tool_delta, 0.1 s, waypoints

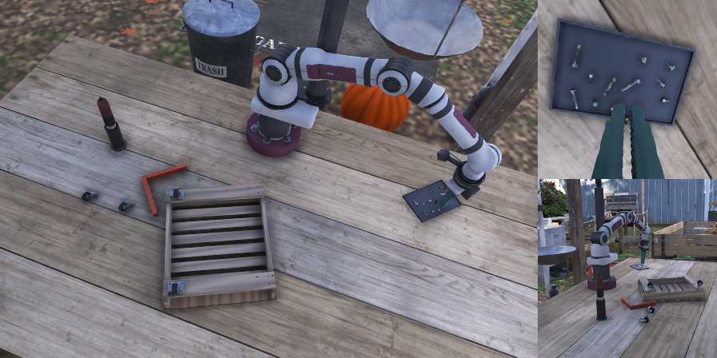R 570 948 582, 9 99 10, 84 -13 52, 6. Camera 986, 6 83 56, 100 -7 0

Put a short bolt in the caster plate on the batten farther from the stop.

R509447488492514517494
